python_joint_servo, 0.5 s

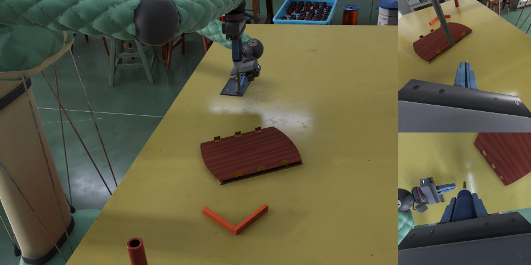R joints 83 1 -98 85 -98 81 -95, 700 281 1023, 1 1 -100, 0 -100 -1, 36. L joints 27 54 -47 85 126 -69 56, 687 342 843, -9 -89 -44, -88 28 -38, 2. Torso joints 843. Camera 1040 -1172 1655, -28 80 -54, 96 28 -9
right.servo_j([1.444, 0.017, -1.709, 1.482, -1.703, 1.410, -1.659])
right.gripper.move(0.036)
left.servo_j([0.463, 0.948, -0.822, 1.476, 2.201, -1.209, 0.981])
left.gripper.move(0.002)
torso.move(0.843)

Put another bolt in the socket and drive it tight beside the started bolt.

right.servo_j([1.446, 0.017, -1.708, 1.483, -1.701, 1.412, -1.658])
right.gripper.move(0.000)
left.servo_j([0.490, 0.896, -0.887, 1.406, 2.428, -1.218, 1.583])
left.gripper.move(0.000)
torso.move(0.842)
